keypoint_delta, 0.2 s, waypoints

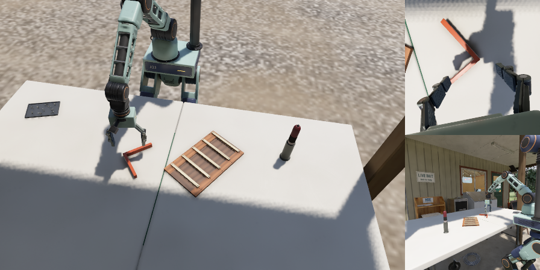R -266 972 802, 0 100 0, -100 0 -6, 114. Base. Camera 1035, 4 75 66, 100 -5 0

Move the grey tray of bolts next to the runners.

R453500524500500482501500522
